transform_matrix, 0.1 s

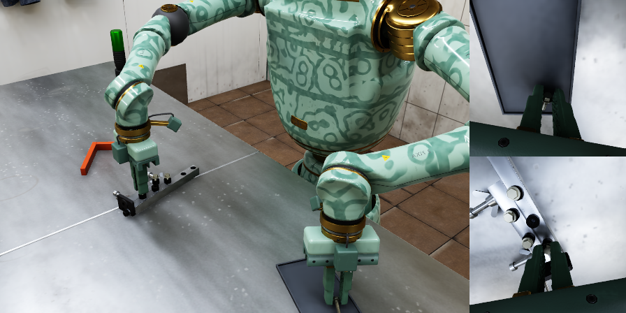R 615 -9 53, 0 0 -100, 3 100 0, 9. L 486 431 18, 10 14 -98, -81 58 0, 13. Base. Camera 951 760 613, -52 -68 -51, -79 61 0
right matrix: -1.000 0.025 -0.003 0.615 0.025 1.000 0.004 -0.009 0.003 0.004 -1.000 0.053; gripper: 0.009
left matrix: -0.573 -0.813 0.100 0.486 -0.801 0.582 0.141 0.431 -0.173 0.001 -0.985 0.018; gripper: 0.013
base: 0.000 0.000 0.000

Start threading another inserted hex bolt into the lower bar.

right matrix: -0.879 0.476 -0.008 0.615 0.476 0.879 -0.001 -0.008 0.007 -0.005 -1.000 0.049; gripper: 0.006
left matrix: -0.573 -0.813 0.100 0.486 -0.801 0.582 0.142 0.431 -0.174 0.001 -0.985 0.017; gripper: 0.008
